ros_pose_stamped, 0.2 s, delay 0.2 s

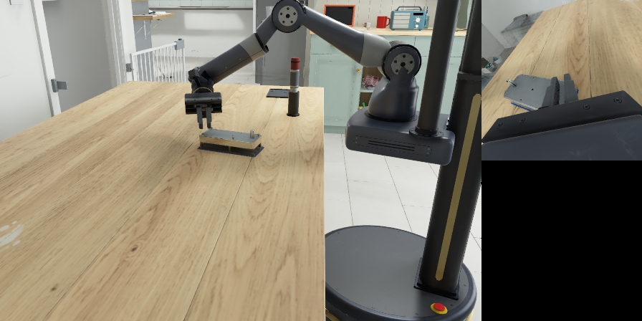R 514 398 70, -52 76 -40, 83 56 -2, 12. Base. Camera -123 1369 429, 44 -82 -38, -88 -47 0
pose: {position: {x: 0.5140, y: 0.3979, z: 0.0699}, orientation: {x: -0.395, y: -0.737, z: -0.251, w: 0.489}}
gripper: {position: 0.0120}
base: {forward: 0.0000, left: 0.0000, turn_left: 0.000}

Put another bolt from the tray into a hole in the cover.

pose: {position: {x: 0.5197, y: 0.3193, z: 0.0753}, orientation: {x: -0.481, y: -0.723, z: -0.218, w: 0.446}}
base: {forward: 0.0000, left: -0.0002, turn_left: 0.000}
